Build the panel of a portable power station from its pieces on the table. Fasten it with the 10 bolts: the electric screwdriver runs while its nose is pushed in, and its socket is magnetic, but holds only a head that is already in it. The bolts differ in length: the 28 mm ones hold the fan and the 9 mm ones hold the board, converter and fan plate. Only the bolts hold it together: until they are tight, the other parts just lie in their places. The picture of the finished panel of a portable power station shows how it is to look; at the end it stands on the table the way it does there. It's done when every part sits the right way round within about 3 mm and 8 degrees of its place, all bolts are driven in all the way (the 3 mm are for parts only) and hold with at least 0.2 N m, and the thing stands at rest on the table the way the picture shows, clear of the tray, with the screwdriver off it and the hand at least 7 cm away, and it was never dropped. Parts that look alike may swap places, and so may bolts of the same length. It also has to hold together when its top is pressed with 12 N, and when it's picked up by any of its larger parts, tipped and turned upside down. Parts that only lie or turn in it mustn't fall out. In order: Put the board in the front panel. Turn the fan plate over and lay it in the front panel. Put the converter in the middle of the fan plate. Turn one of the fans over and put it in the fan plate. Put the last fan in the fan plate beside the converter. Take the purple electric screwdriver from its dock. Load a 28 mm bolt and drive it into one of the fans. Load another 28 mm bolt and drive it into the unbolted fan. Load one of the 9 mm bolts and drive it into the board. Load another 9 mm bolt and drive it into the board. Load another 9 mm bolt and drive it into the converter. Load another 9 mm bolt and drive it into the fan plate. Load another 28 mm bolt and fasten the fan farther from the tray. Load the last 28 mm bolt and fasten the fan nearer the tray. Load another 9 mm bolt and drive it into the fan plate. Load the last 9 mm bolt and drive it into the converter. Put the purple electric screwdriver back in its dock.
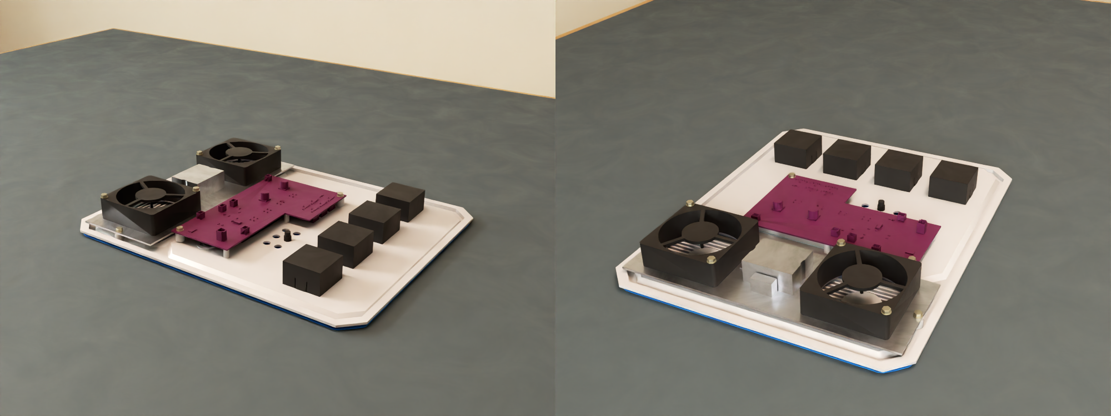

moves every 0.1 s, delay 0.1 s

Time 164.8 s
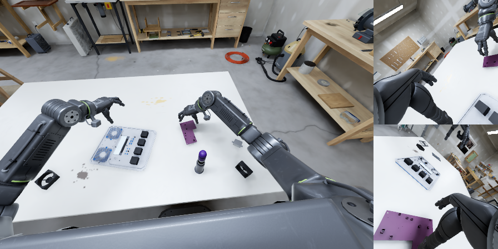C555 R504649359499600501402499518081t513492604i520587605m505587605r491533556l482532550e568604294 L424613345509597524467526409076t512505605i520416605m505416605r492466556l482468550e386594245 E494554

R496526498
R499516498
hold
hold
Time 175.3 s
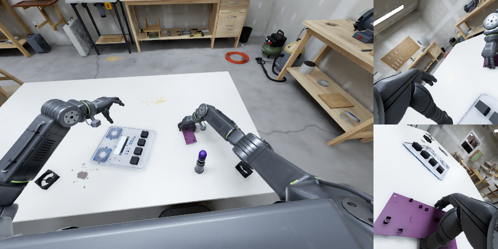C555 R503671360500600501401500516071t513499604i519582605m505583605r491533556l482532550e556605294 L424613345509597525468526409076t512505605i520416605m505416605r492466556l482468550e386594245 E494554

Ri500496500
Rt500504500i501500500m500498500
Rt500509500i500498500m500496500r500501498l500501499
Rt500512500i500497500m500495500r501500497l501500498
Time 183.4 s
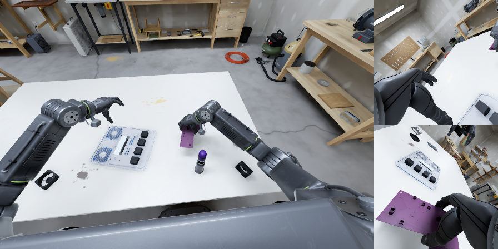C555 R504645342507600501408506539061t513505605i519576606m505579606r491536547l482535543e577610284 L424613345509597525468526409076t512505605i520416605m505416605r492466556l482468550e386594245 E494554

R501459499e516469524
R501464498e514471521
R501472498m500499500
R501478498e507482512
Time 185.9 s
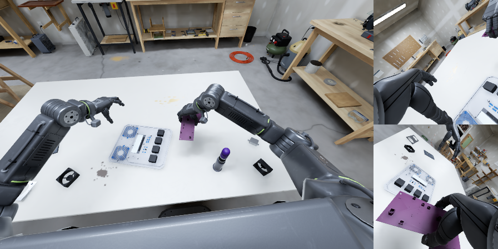C554 R496622341507600501407506537060t513505604i519576606m505579605r491536547l482535543e580591295 L416608342508597525470526408076t512505605i520416605m505416605r492466556l482468550e383589242 E494554

B501567500
B501568500
B500568500
B500566500
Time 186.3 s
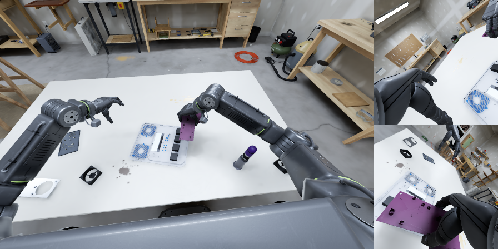C554 R499625344507600500408506538060t513505604i519576606m505579605r491536547l482535543e582594297 L419611347509597525468526409076t512505605i520416605m505416605r492466556l482468550e385592248 E494554

B500563500
B500558500
B500553500
B500546500
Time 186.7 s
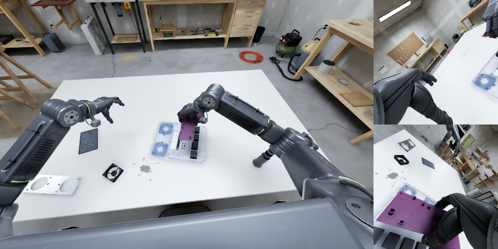C554 R499625344507600500408506538060t513505604i519576606m505579605r491536547l482535543e582595297 L419611347509597525468526409076t512505605i520416605m505416605r492466556l482468550e384592247 E494554

B500538500
B500529499
B500520499
B500511500
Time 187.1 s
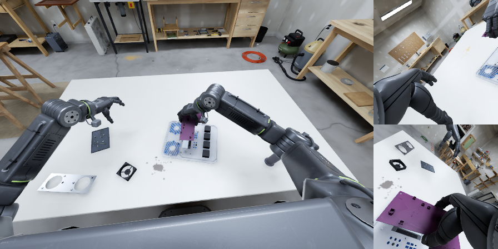C554 R503624343507600500408507538060t513505604i519576606m505579605r491536547l482535543e584594296 L423611346509597525468526409076t512505605i520416605m505416605r492466556l482468550e387592246 E494554

hold
hold
hold
hold
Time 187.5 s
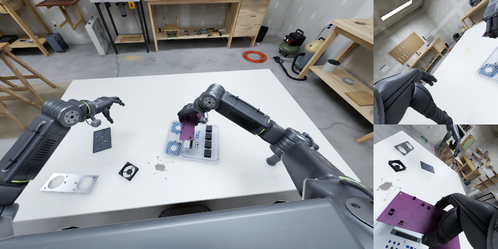C554 R503625344507600500408506538060t513505604i519576606m505579605r491536547l482535543e583594296 L423610346508597525468526409076t512505605i520416605m505416605r492466556l482468550e386592246 E494554

hold
hold
hold
Rt501508500
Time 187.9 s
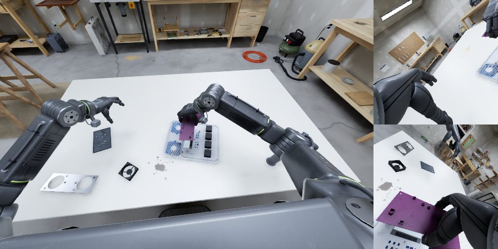C554 R503624344507600500408506538060t513505604i519576606m505579605r491536547l482535543e583594296 L423611346509597525468526409076t512505605i520416605m505416605r492466556l482468550e386591246 E494554

hold
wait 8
Ri500494500
hold
hold
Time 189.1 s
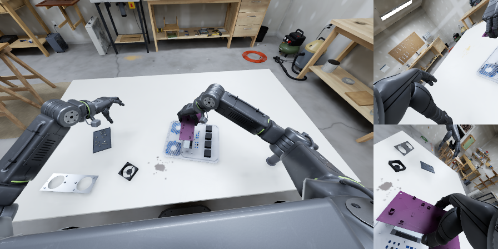C554 R503624344507600500408506538060t513505604i520576606m505579605r491536547l482535543e583594296 L423611346508597525468526409076t512505605i520416605m505416605r492466556l482468550e385591246 E494554

hold
hold
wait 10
Ri499494500
hold
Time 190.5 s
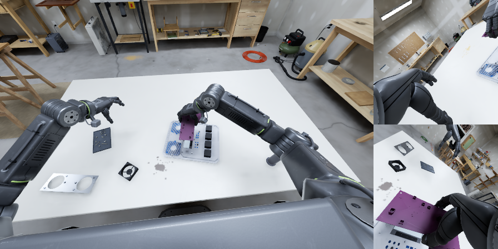C554 R503624344507600500408506538060t513505604i520576605m505579605r491536547l482535543e583594296 L423611346508597525468526409076t512505605i520416605m505416605r492466556l482468550e385591246 E494554

hold
hold
hold
hold
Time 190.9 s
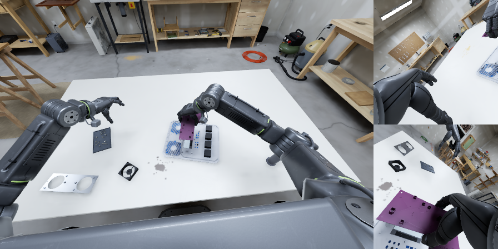C554 R503624344507600500408506538060t513505604i519576605m505579605r491536547l482535543e583594296 L423611346508597525468526409076t512505605i520416605m505416605r492466556l482468550e385591246 E494554

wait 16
R501504499
R501512499e502499500
R501525500
R502537500
R502548501
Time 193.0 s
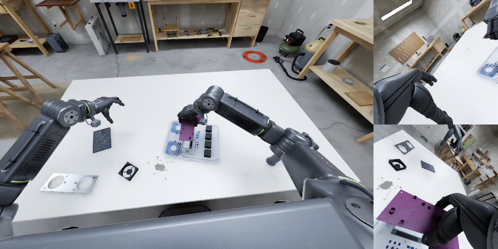C554 R503628344507600500408506538060t513505604i519576605m505579605r491536547l482535543e583594296 L423610346509597525468526409076t512505605i520416605m505416605r492466556l482468550e385591246 E494554

R502558501
R502560502501500500500
R502559501
R502550500
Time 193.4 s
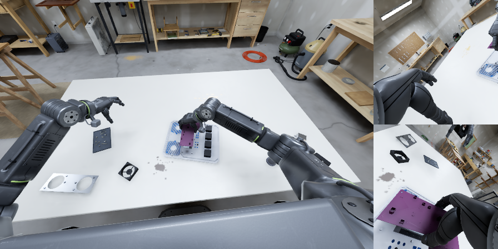C554 R503644344507600500408507538060t513505604i519576605m505579605r491536547l482535543e581599293 L423610346508597525468526409076t512505605i520416605m505416605r492466556l482468550e385591246 E494554

R501539499
R501529499
R500520499t500508500
R500513499
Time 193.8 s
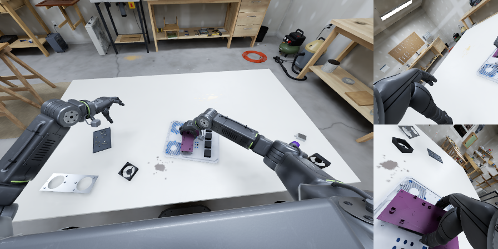C554 R503657345507600501408506538060t513505604i519576605m505579605r491536547l482535543e579603290 L423610346508597525468526409076t512505605i520416605m505416605r492466556l482468550e385591246 E494554

hold
hold
hold
hold
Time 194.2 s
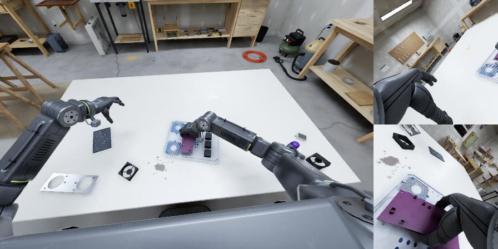C554 R503661345507600501408506538060t513505604i519576605m505579605r491536547l482535543e578604289 L423610346508597525468526409076t512505605i520416605m505416605r492466556l482468550e385591246 E494554

hold
hold
hold
hold
hold
hold
hold
hold
hold
hold
hold
hold
Rt501508500
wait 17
R502501500500500502500
R504505501498501506500
R506508503497502508500
R507509503497503509500
